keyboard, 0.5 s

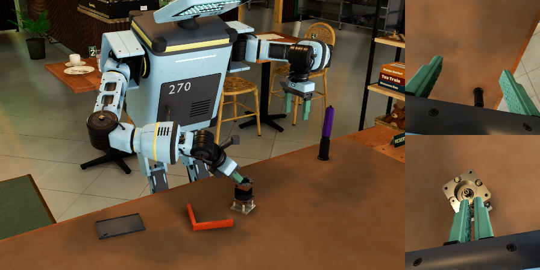R 111 735 1314, 55 75 37, 56 0 -83, 6. L 330 582 1510, 0 100 0, -52 0 85, 80. Camera 870, 0 40 91, 100 1 0

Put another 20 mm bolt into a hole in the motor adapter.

R> d1 f3 q1 x1
